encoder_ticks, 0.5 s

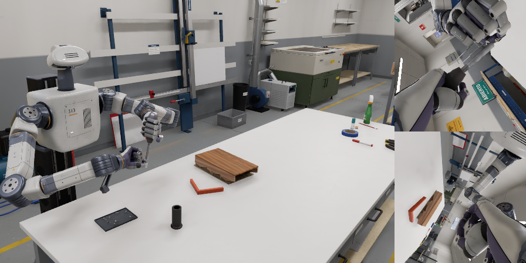R joints 48 37 -41 96 122 -60 -141, 564 -34 236, 58 78 -23, -80 60 0, 0, tips 17 41 105, 19 54 107, 6 44 66, -10 42 59, -22 41 53. L joints 74 29 -64 112 26 -50 -34, 635 -17 363, 99 -1 -17, 1 100 3, 0, tips 35 -64 103, 20 -38 68, 6 -36 68, -9 -30 66, -21 -29 65. Torso joints 632. Base. Camera 1391 -1005 815, -50 80 -33, 85 53 3
2593,2472,1580,3137,3435,1363,444,0,17,41,105,19,54,107,6,44,66,-10,42,59,-22,41,53,2890,2380,1323,3323,2348,1478,1663,0,35,-64,103,20,-38,68,6,-36,68,-9,-30,66,-21,-29,65,632,0,0,2048

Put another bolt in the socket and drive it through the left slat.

2592,2473,1580,3138,3435,1363,444,0,17,43,104,19,52,107,6,45,66,-10,42,59,-21,41,52,2892,2380,1324,3323,2353,1475,1664,0,34,-66,102,21,-45,58,6,-42,57,-10,-41,53,-23,-40,47,632,0,0,2048
